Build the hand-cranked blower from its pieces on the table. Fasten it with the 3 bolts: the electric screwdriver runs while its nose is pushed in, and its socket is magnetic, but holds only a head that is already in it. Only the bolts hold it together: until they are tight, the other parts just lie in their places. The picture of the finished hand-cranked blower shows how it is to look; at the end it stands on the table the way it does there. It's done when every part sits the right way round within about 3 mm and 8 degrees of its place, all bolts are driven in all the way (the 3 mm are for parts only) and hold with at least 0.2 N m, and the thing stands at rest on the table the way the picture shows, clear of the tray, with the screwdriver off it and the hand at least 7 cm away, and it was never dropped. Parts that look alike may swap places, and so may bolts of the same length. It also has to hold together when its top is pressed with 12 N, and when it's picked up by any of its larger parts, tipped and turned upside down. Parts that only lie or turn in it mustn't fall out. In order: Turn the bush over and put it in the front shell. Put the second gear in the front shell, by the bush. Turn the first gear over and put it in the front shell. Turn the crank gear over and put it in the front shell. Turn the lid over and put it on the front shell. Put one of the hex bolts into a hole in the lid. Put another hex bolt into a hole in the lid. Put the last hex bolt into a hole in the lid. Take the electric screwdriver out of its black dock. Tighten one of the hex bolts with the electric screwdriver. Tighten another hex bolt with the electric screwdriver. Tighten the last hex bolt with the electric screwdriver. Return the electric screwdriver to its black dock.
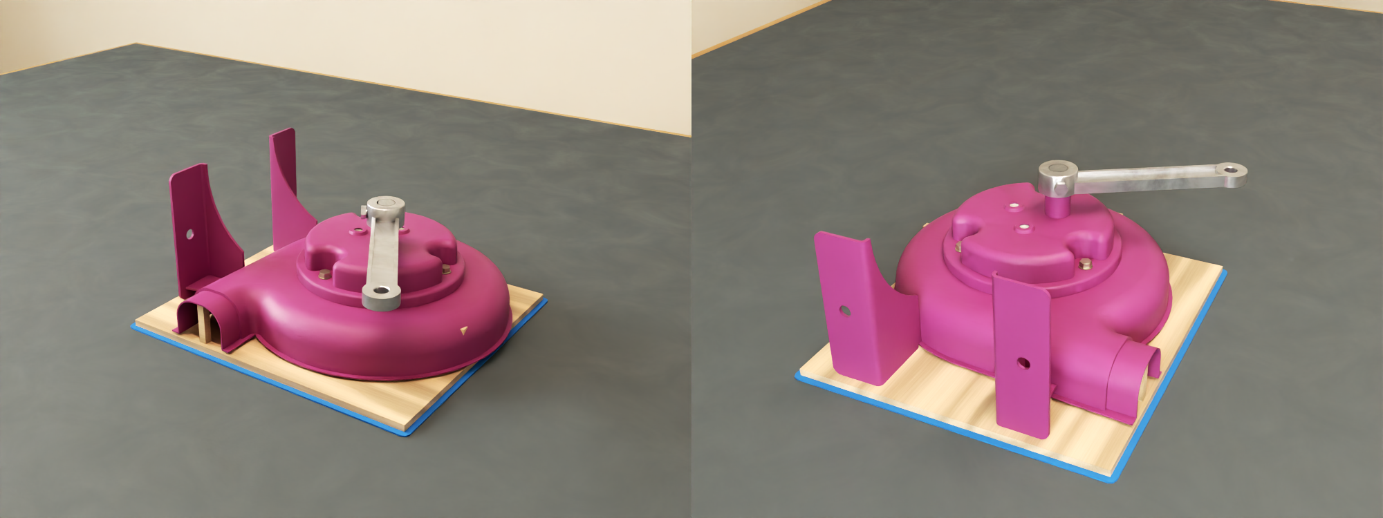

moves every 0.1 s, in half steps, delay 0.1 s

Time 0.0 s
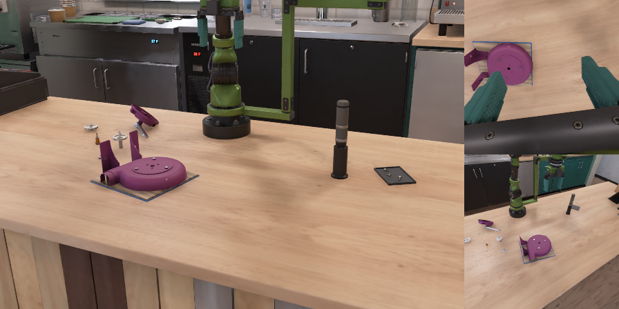C521 R493564620500600500591500457094e492524696

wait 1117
R496502501500502500460
R489506503502506501460
R477514505501510503460
R465524510503518505460
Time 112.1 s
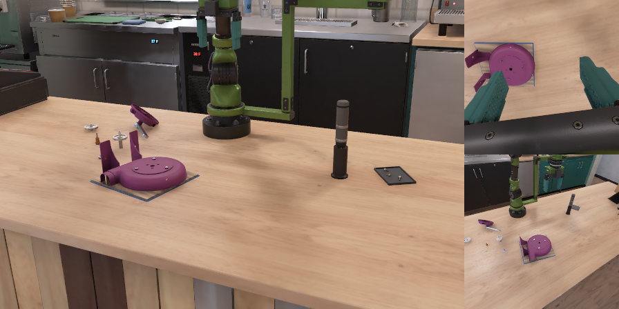C521 R491565620500600501589500455083e492524696

R451532516504526508460
R435540519504530508461
R426544523504534508500
R425546525505536510500
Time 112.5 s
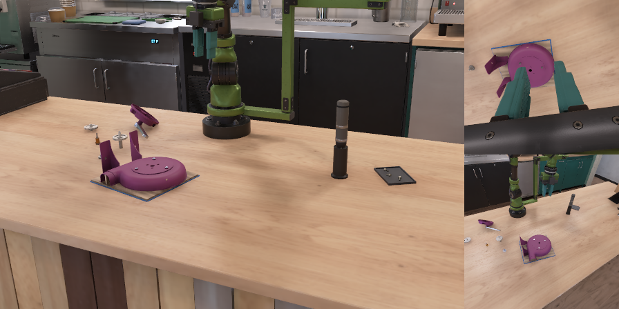C521 R479572624495600503579506439025e491524698

R427546525505536510500
R428550528503534511500
R428550530503534511500
R427548533503534511500
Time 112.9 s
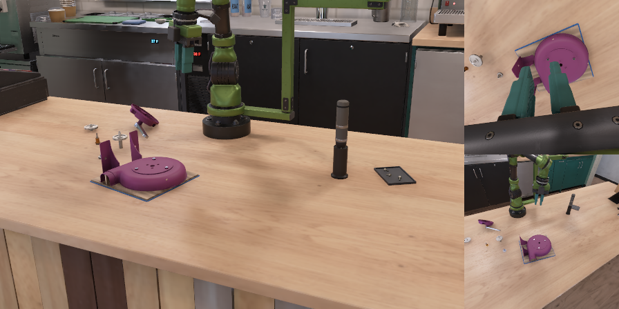C521 R464583630489599508559513421022e490523699

R424548535503534511500
R423548537500534513500
R426550535500534513500
R427550533500534513500
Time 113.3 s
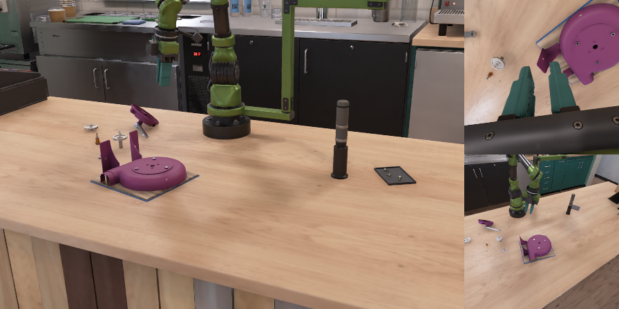C521 R447593637484598513536518408022e489524699

R426552535500534515500
R428554542500534515500
R431552545500534515500
R434550542500534515500
